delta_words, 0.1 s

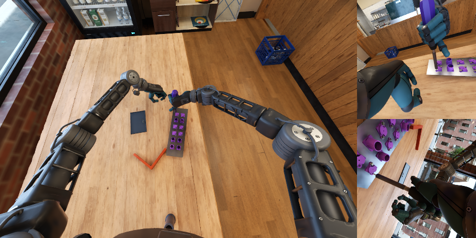R -52 565 399, -66 32 68, -70 5 -71, 0, tips 66 95 79, 21 30 72, 5 27 64, -12 29 63. L -118 652 419, 11 97 -23, -91 0 -42, 3, tips 17 -34 106, 18 -61 108, 7 -43 74, -10 -40 66. Base. Head 7 66. Camera 713, 0 91 41, 100 0 0

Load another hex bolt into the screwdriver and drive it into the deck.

R right 1 down 2 away 1 tipaway 0t498501501i500500495m500503496r500503495 L right 0 close 1t500500500i500500500m500500500r500500500 B500500500
